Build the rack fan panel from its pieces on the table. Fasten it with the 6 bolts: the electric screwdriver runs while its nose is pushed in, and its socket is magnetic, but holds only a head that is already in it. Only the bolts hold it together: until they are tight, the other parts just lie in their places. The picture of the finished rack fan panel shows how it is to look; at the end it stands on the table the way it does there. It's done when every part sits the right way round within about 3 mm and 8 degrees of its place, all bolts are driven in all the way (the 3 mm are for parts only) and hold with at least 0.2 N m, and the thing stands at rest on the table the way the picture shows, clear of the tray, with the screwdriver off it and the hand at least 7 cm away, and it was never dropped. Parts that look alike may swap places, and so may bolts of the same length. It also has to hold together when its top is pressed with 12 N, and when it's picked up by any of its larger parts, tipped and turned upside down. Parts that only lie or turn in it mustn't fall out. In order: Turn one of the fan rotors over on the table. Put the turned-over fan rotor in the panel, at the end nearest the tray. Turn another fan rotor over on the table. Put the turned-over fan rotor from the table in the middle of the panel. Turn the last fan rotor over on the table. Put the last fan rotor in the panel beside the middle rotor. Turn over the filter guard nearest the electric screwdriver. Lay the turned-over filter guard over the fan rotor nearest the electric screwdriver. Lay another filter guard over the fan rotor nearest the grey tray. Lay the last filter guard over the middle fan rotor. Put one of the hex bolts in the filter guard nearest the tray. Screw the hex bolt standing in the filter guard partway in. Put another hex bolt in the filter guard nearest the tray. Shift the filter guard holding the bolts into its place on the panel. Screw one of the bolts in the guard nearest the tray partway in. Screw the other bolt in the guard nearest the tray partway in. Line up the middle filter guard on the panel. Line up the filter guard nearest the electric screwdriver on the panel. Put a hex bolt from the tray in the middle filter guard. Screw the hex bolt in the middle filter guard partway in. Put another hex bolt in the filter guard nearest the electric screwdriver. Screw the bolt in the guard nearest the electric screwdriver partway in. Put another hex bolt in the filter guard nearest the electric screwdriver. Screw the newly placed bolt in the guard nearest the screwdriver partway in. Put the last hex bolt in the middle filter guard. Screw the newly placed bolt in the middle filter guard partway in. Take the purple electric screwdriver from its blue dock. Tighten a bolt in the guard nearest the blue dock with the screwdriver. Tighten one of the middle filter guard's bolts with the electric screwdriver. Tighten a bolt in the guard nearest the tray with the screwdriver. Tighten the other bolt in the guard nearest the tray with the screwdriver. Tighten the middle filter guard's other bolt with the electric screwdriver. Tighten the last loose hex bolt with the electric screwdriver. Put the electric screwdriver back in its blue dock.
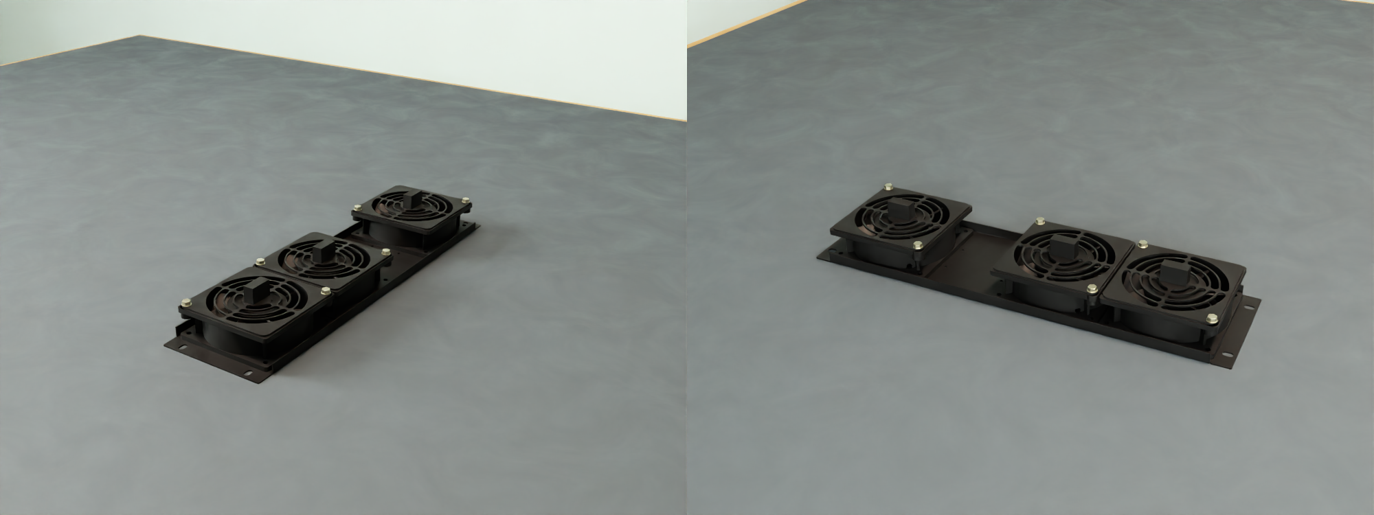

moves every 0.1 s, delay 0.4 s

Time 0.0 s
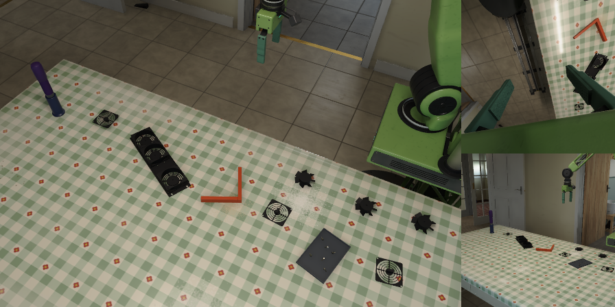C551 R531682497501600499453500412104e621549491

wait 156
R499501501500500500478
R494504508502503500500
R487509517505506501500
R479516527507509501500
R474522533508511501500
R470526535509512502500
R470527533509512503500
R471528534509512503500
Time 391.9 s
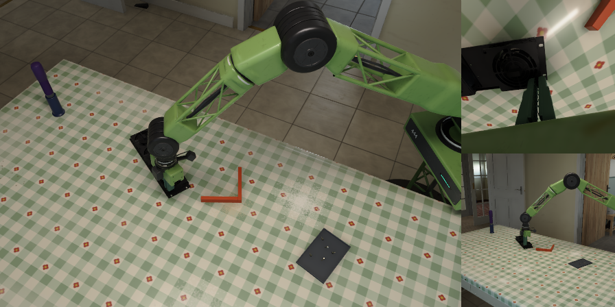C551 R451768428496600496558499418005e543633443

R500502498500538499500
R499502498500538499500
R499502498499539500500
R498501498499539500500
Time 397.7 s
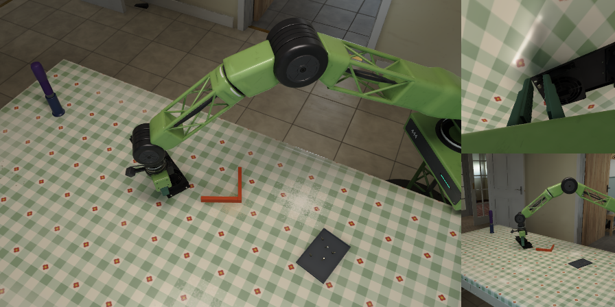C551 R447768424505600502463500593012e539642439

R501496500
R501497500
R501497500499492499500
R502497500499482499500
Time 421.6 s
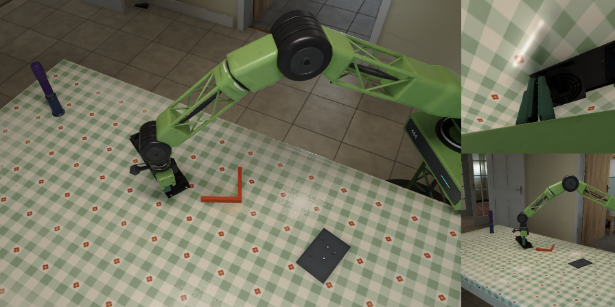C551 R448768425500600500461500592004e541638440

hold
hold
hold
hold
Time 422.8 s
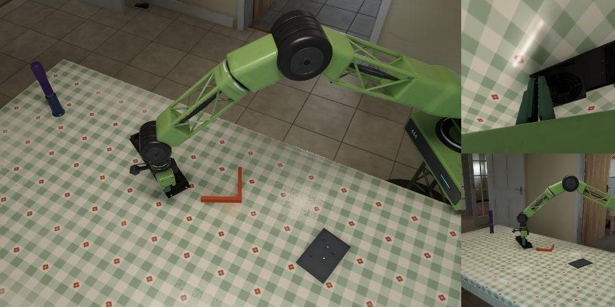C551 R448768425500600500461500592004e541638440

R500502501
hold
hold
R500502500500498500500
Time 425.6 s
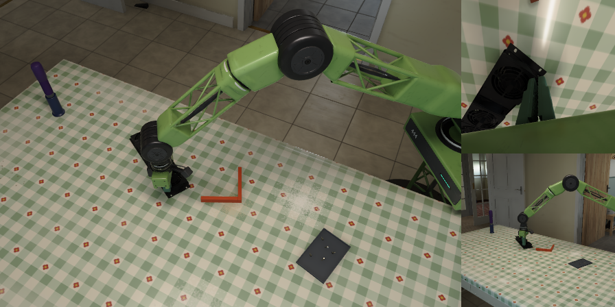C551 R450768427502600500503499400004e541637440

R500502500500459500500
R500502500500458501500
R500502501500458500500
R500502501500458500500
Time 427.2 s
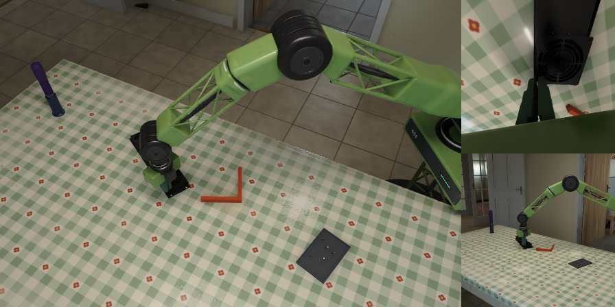C551 R448768426500600500560500580004e541637441

R500503500500515500500
R500503501500530500500
R500502501500538500500
R500502501500541500500
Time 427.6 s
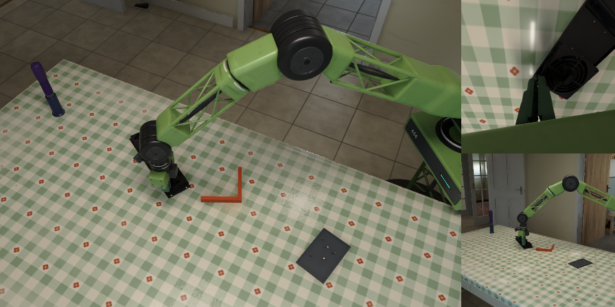C551 R448768426500600500515500599004e541638441

R500502501500541500500
R500502501500541500500
R500502501501541500500
R500502501500541500500
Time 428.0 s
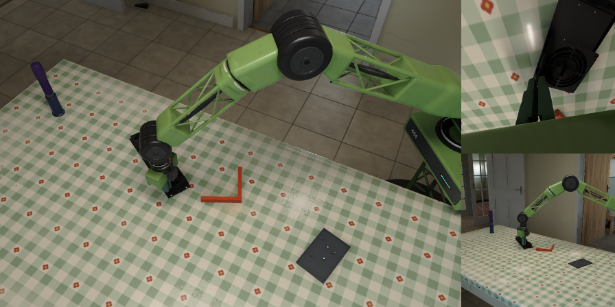C551 R448768426500600501550499587004e541637441

R500503501500542500500
R500503501500542500500
R500503501500541499500
R500503501500541500500
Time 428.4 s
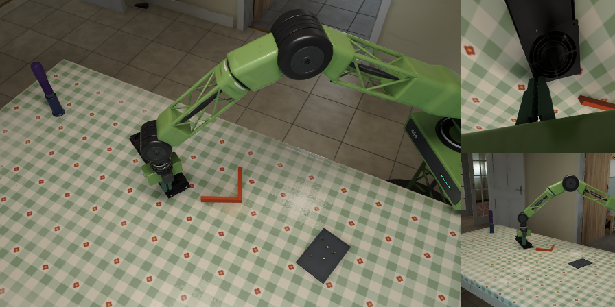C551 R448768427500600501587500550004e541637441

R500502501501537500500
R500502500501530500500
R500502500500519500500
R500502501500509500500
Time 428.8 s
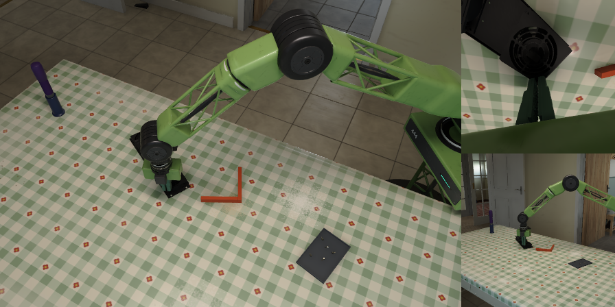C551 R449768428501600500599499484004e541637441

hold
hold
hold
hold
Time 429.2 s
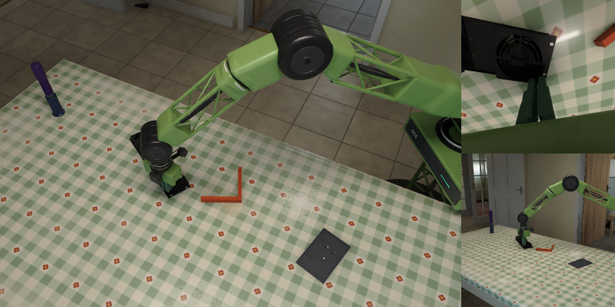C551 R449768428501600500583499444004e541637441

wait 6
R500502501500505500500
R500502501500515500500
R500503501500525500500
R500503501501534500500
R500502501501540500500
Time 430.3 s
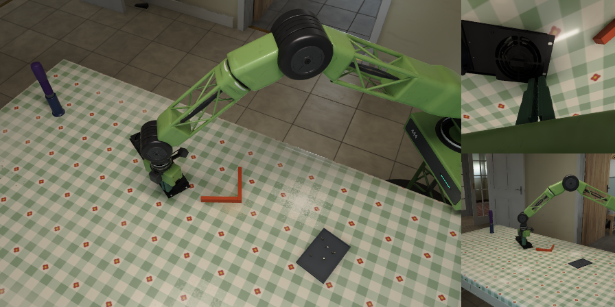C551 R449768428502600500582499442004e541637441

R500502500500543500500
R500502500500543500500
R500502500500542500500
R500502500500542500500
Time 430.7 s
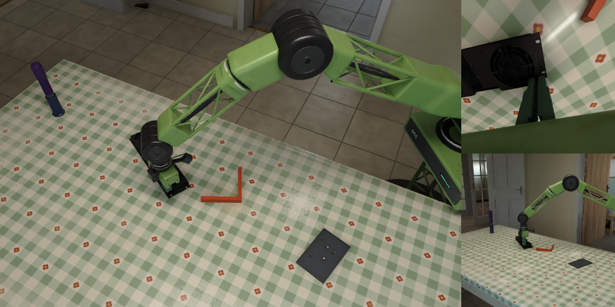C551 R450768428501600500558499419004e541637441

R499502500500543500500
R499502500500543500500
R499502500500543500500
R500502500500543500500
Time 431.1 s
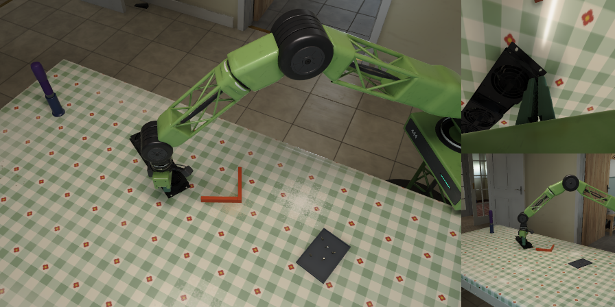C551 R450768427501600499492499400004e541637440

R500502500500542500500
R500502500500542500500
R500502500500543500500
R499502500500543500500
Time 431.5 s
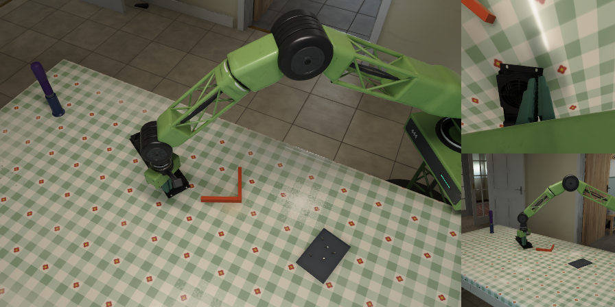C551 R451768426501600499435500424004e541637440

R499502501500543500500
R499502501500543500500
R499502500500542500500
R499502500500542500500
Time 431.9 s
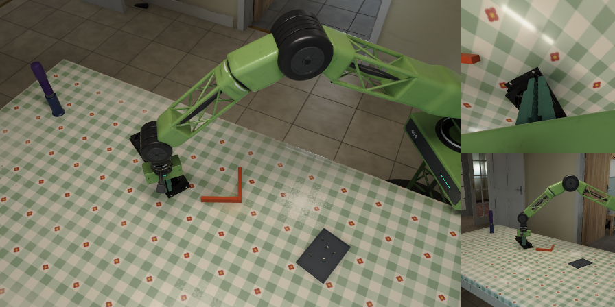C551 R450768425500600499403500477004e541637440

R499502500500543500500
R499502500500543500500
R499502500500542500500
R499502500500537500500
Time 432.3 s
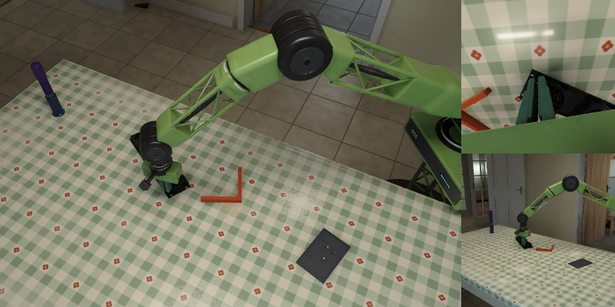C551 R449768425500600499407500538004e541638440

R499501501500530500500
R499501501500518500500
hold
hold
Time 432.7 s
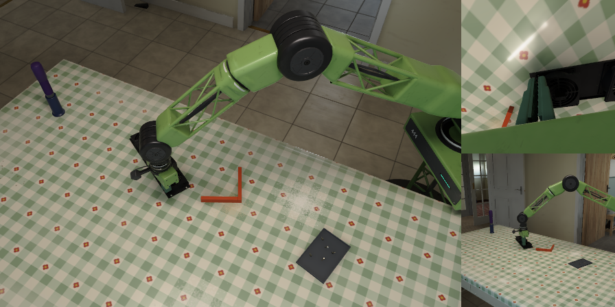C551 R448768425500600500446500584004e541638440

hold
hold
hold
hold
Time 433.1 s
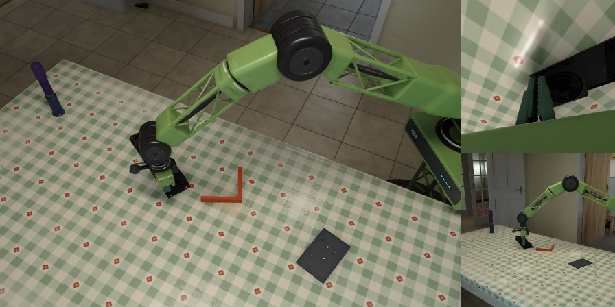C551 R448768425500600500465500594004e541638441

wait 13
R500501501
R500500501
hold
hold
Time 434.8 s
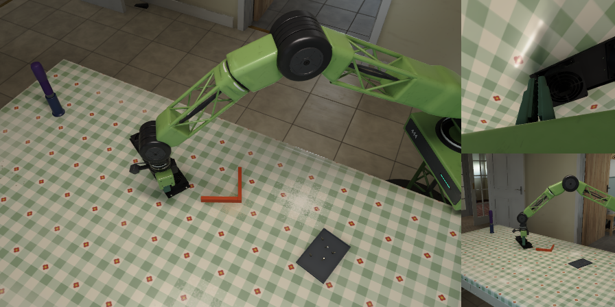C551 R448768425500600500465501594004e541638441

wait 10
R500500500501501500514
R500500500501501500505
R500500500500500500500
hold
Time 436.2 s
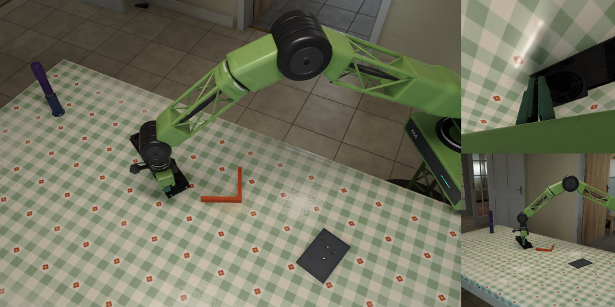C551 R448768425500600499466501594004e541638441

hold
hold
hold
R500499500
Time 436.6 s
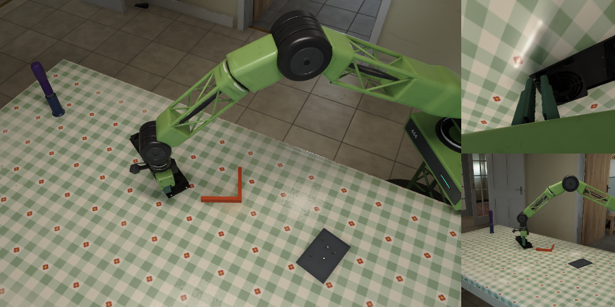C551 R448768425500600500466500594012e541638440

R500498500
R500497500
R500497500500500500509
R499497499
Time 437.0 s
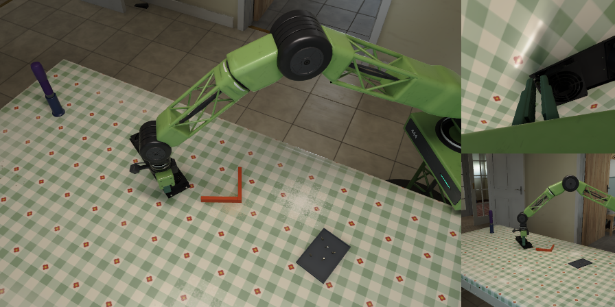C551 R448768425500600500466500594011e541638441

R499497499500495500500
R500497500500485500500
R500497501500475500500
R501497501500466500500
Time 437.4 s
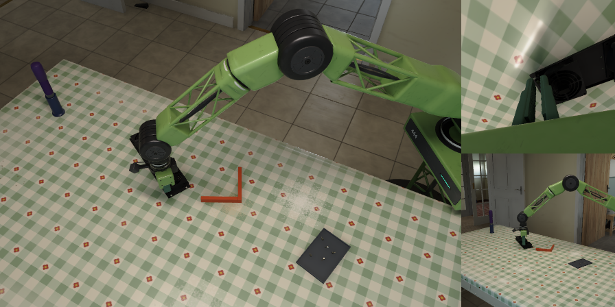C551 R448767425500600500466500594011e541637441

R501498500500461500500
R501498500500459500500
R500500500500459500500
R500500500500462500500
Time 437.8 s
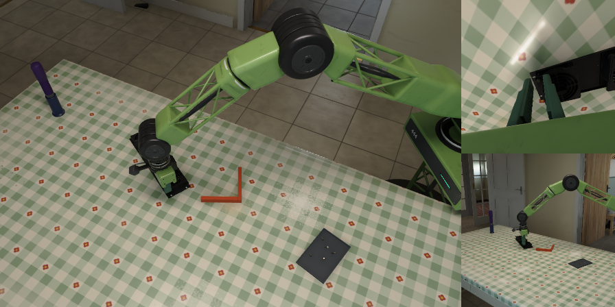C551 R448765425500600500447500585020e542636441

R501500500500468500500
R501500500500477501500
R500500500499489501500
hold
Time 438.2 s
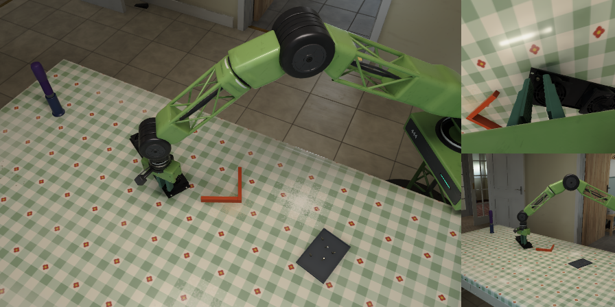C551 R449765425500600499409500541020e542636441

R500500500
hold
hold
hold
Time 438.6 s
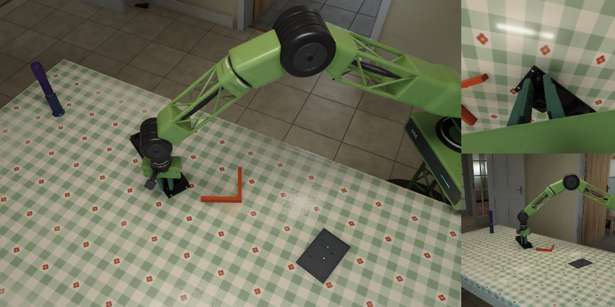C551 R450765425499600499400499507020e542635441

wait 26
R500500500501492500500
R500500500501482500500
R500500500500472500500
R500500501500464500500
R500500501500460500500
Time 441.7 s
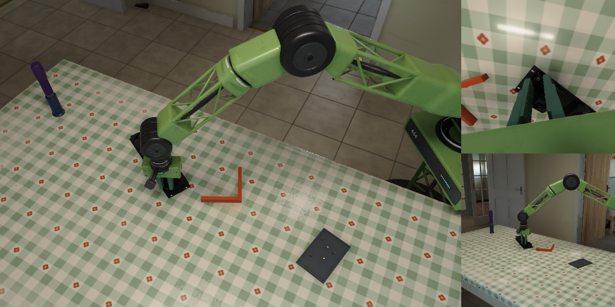C551 R450765425499600498400499507020e542635441

R500500500500459500500
R500500500500458500500
R500500500500458500500
R500500500501459500500
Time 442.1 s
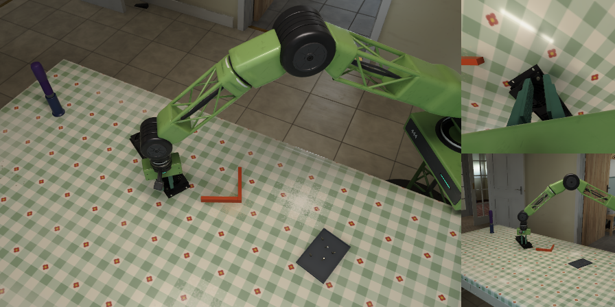C551 R450765426500600499403499476020e542635441

R499501500501459500500
R500501499500459500500
R500501500500459500500
R500500500500458500500
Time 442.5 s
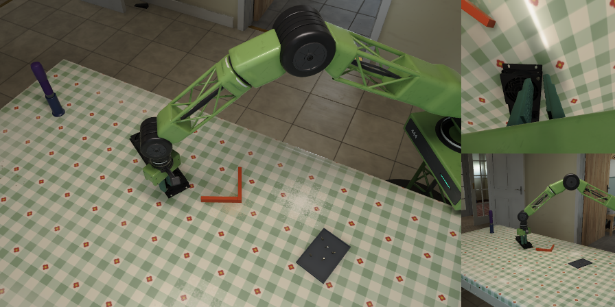C551 R450765426500600498441499419020e542635441

R500500500500458500500
R500500500500459500500
R500499500500459500500
R500500500501459500500
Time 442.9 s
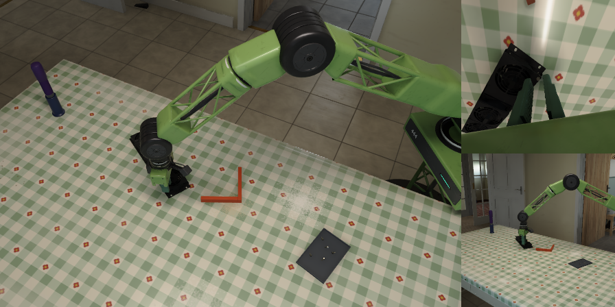C551 R450765427501600499498499400020e542635441

R500500500501459500500
R500500499500459500494
R500501500500464500500
R501502500500472500500
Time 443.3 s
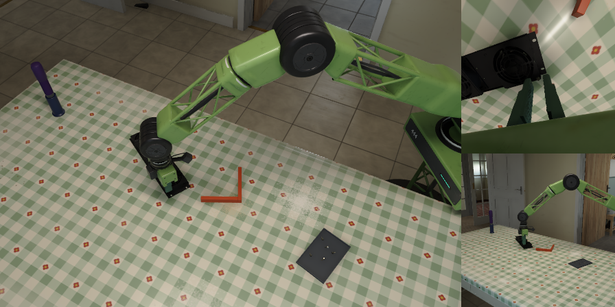C551 R449765427501600499557499418020e542635441

R501504499500484500500
R500505499
R500504500
R500504501
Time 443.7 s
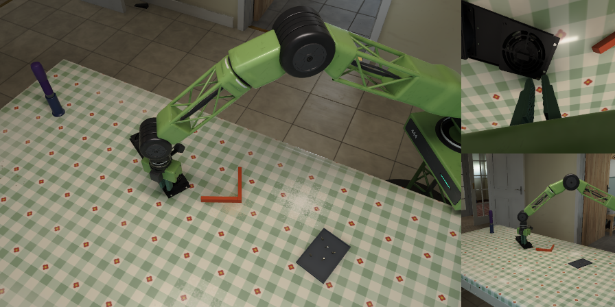C551 R449765427501600500591499457014e542635441

R500503501
R499502500500500500497
R500501500
R500501500500500500487
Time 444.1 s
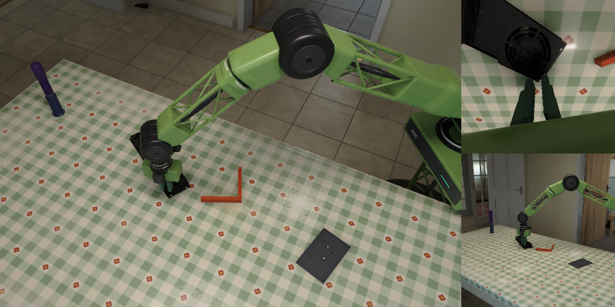C551 R449767427501600500597499476014e542636440

hold
hold
hold
hold
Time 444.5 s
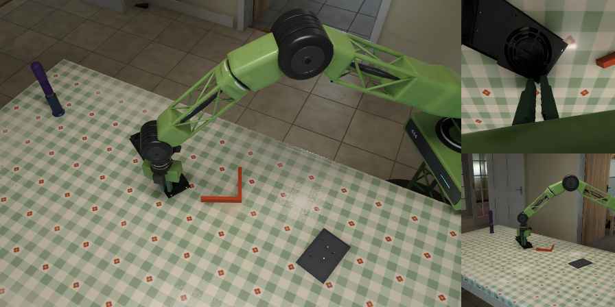C551 R449768427501600500597499476011e541637440

hold
hold
hold
hold
